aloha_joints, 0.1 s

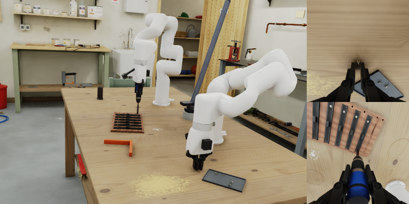R joints 56 -14 -11 140 -4 54 45, 330 -65 174, 1 -1 -100, 5 -100 1, 31. L joints 40 -58 -94 147 -75 62 -87, 293 599 30, 0 2 -100, -100 0 0, 11. Camera 874 1490 560, -37 -89 -27, -93 36 7
[0.706, -1.013, -1.636, 2.560, -1.314, 1.080, -1.525, 0.13, 0.985, -0.236, -0.196, 2.447, -0.075, 0.934, 0.791, 0.35]

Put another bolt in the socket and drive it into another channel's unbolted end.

[0.702, -1.010, -1.637, 2.564, -1.323, 1.076, -1.522, 0.13, 0.985, -0.238, -0.196, 2.446, -0.075, 0.936, 0.791, 0.00]
